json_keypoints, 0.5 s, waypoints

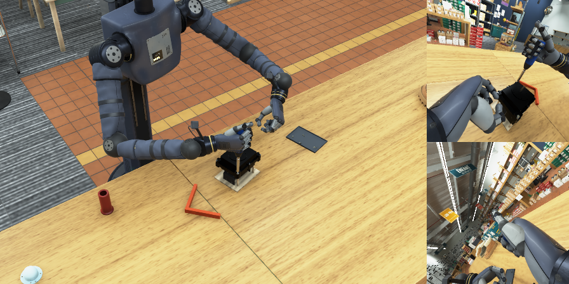R 626 -79 293, 3 99 10, 99 -4 12, 0, tips 66 95 79, 21 40 77, 5 37 75, -12 35 73, -28 43 75. L 582 55 159, -31 -73 -61, -92 40 0, 4, tips 18 -33 107, 18 -61 108, 6 -43 74, -10 -40 66, -21 -39 60. Base. Camera 1391 -1172 1415, -48 56 -67, 76 64 -1
{"right": {"points": [623.0, -198.1, 280.8, 616.6, -78.3, 291.3, 636.4, -79.1, 293.8], "thumb": [66.2, 94.7, 79.3], "index": [21.3, 40.3, 76.7], "middle": [5.1, 37.3, 74.6], "ring": [-11.5, 35.2, 72.6], "little": [-28.4, 43.1, 75.1]}, "left": {"points": [619.5, 141.8, 232.8, 571.4, 59.5, 159.0, 593.0, 50.1, 159.1], "thumb": [18.0, -33.2, 106.6], "index": [18.2, -60.6, 108.1], "middle": [6.4, -43.1, 74.1], "ring": [-9.8, -40.2, 65.8], "little": [-21.1, -39.3, 59.6]}, "base": [0.0, 0.0, 0.000]}

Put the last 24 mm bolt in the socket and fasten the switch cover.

{"right": {"points": [623.0, -195.4, 270.4, 616.5, -75.6, 280.7, 636.3, -76.4, 283.3], "thumb": [63.9, 95.7, 79.7], "index": [21.7, 42.1, 72.4], "middle": [5.1, 38.9, 68.1], "ring": [-11.0, 37.0, 67.5], "little": [-28.5, 42.9, 72.6]}, "left": {"points": [619.5, 141.8, 232.8, 571.8, 59.2, 159.1, 592.6, 50.3, 159.2], "thumb": [18.4, -34.0, 105.7], "index": [18.2, -60.4, 108.1], "middle": [6.4, -43.2, 74.3], "ring": [-9.8, -40.1, 65.4], "little": [-20.7, -39.4, 59.0]}, "base": [-0.2, 0.0, 0.001]}
